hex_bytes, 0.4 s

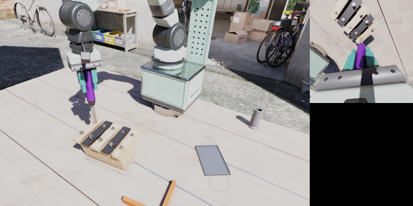R -218 318 601, 1 100 -1, -84 0 -55, 28. Camera 596, 1 53 85, 100 -2 0

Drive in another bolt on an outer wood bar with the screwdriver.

82483671E800800800CDD
